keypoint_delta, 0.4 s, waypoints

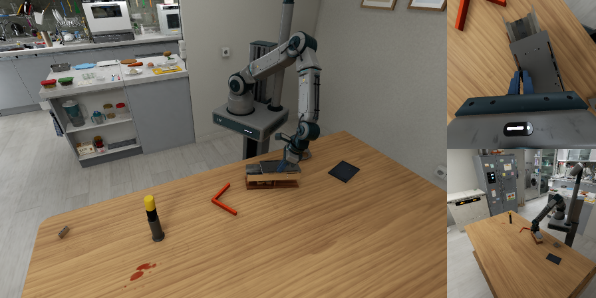R 244 690 790, -35 93 9, 22 -1 97, 6. Base. Camera 811, -1 59 81, 100 2 0

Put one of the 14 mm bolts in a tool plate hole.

R500503500502500506499500494 B500500500
